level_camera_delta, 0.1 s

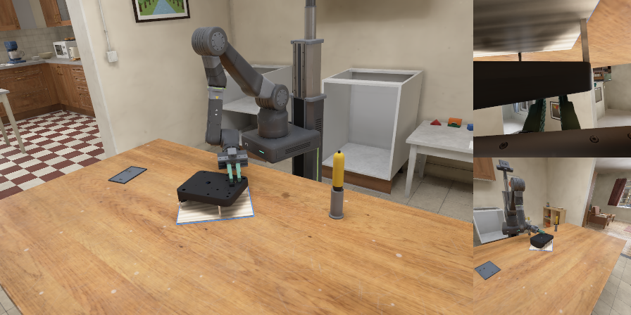R -47 532 1041, 8 32 -94, 100 0 8, 17. Base. Camera 630, -3 40 92, 100 8 0

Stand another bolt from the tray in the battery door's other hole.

R500500500500500500500
